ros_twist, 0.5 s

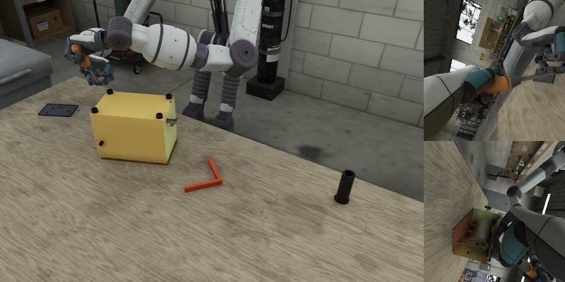R 658 -168 177, 79 54 -29, -54 84 11, 0, tips 24 50 133, 28 65 135, 9 56 79. L 793 -155 301, 52 -39 -75, 17 92 -36, 0, tips 85 -118 98, 31 -39 88, 7 -40 74. Base. Camera 1609 871 856, -71 -39 -58, -48 88 0

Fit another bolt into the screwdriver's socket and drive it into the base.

right_twist: {linear: {x: 0.000, y: 0.001, z: 0.006}, angular: {x: 0.00, y: 0.00, z: 0.00}}
right_gripper: {position: 0.000}
right_thumb: {thumb_x: 0.000, thumb_y: 0.000, thumb_z: 0.000}
right_index: {index_x: 0.000, index_y: 0.000, index_z: 0.000}
right_middle: {middle_x: 0.000, middle_y: 0.000, middle_z: 0.000}
left_twist: {linear: {x: 0.000, y: 0.000, z: 0.000}, angular: {x: 0.00, y: 0.00, z: 0.00}}
left_gripper: {position: 0.000}
left_thumb: {thumb_x: 0.000, thumb_y: 0.000, thumb_z: 0.000}
left_index: {index_x: 0.000, index_y: 0.000, index_z: 0.000}
left_middle: {middle_x: 0.000, middle_y: 0.000, middle_z: 0.000}
cmd_vel: {linear: {x: 0.000, y: 0.000}, angular: {z: 0.000}}
